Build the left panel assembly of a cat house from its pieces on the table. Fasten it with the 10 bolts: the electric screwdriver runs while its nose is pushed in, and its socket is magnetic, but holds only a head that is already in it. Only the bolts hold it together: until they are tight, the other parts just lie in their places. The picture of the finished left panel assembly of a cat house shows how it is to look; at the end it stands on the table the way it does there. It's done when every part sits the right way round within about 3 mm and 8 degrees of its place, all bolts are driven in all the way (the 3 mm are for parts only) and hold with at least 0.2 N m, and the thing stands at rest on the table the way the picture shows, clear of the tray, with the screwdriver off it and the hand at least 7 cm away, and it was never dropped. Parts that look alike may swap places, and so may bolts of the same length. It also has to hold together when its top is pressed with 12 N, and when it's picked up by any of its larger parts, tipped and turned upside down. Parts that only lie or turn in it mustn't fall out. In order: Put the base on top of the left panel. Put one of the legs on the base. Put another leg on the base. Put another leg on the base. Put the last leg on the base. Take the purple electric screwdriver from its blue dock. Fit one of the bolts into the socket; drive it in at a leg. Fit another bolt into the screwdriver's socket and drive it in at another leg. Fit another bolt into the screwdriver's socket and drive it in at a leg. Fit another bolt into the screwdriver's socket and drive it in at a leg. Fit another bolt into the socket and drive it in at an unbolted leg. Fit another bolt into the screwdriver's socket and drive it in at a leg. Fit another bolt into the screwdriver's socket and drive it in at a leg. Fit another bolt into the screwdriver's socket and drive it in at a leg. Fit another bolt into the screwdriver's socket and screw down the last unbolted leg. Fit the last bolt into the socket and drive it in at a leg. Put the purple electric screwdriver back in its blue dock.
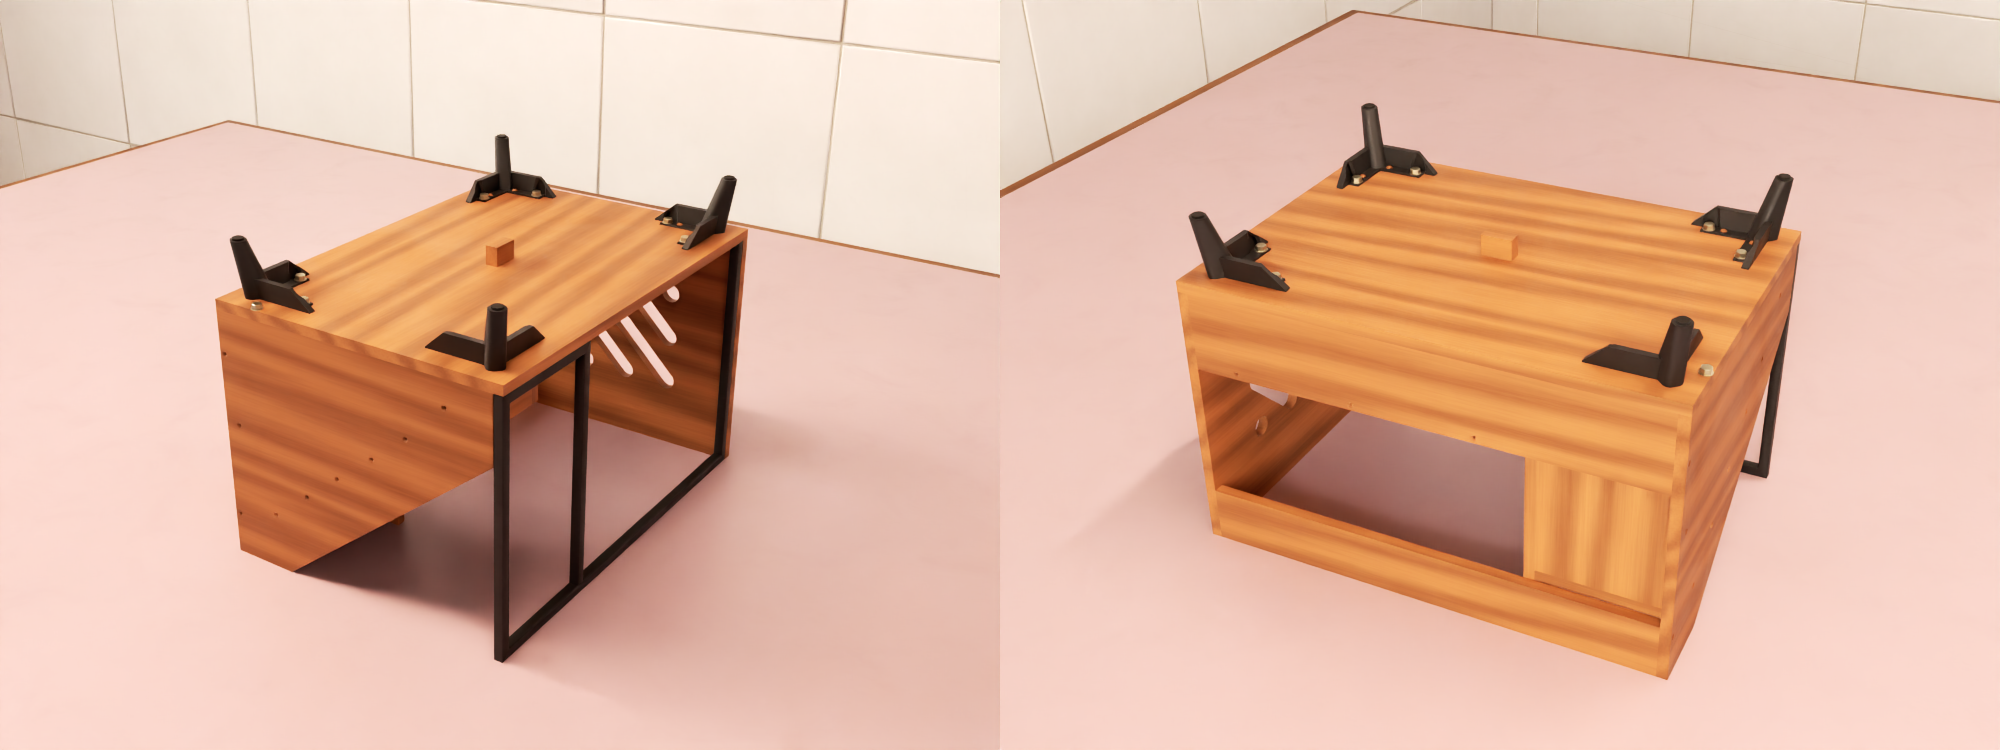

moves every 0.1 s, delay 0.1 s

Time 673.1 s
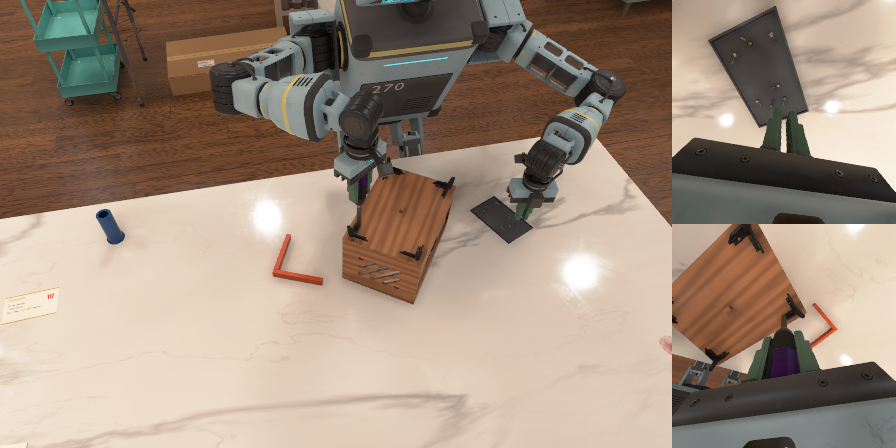C550 R510703443501600499430500428029e443658481 L623760475500600501600500501008e673701533

R500505500
hold
hold
hold
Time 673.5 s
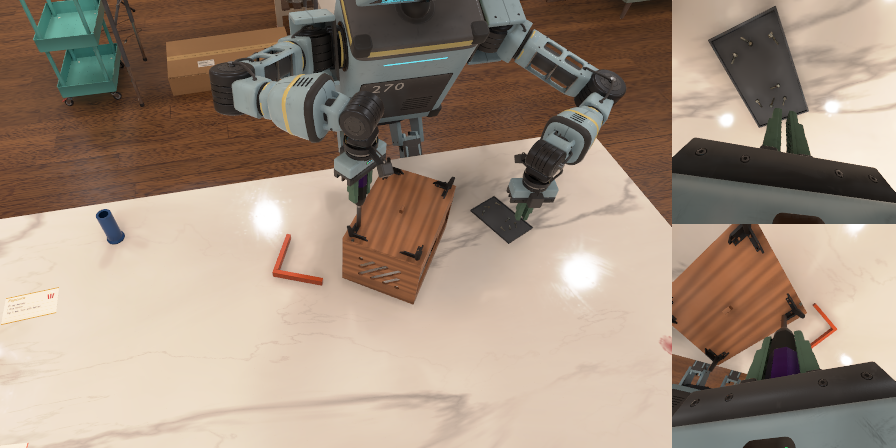C550 R510703443501600499430500428029e443658481 L623760475500600501600500501008e673701533

R500505500
hold
hold
hold
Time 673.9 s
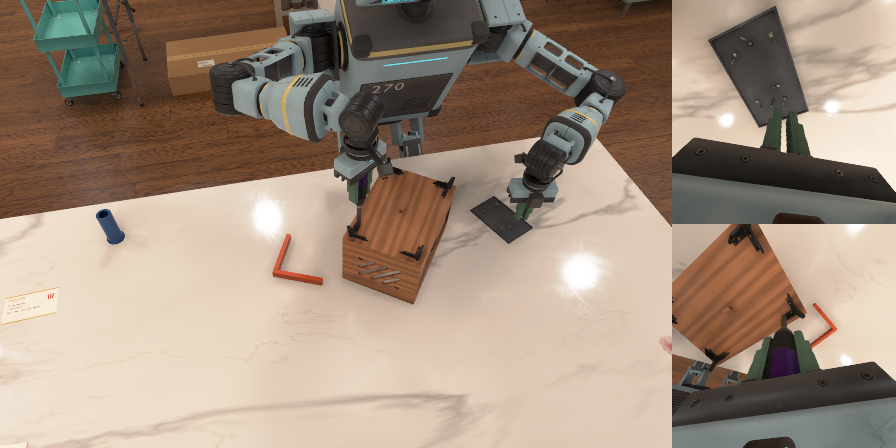C550 R510703443501600499430500428029e443658481 L623760475500600501600500501008e673701533

R500505500
hold
hold
hold
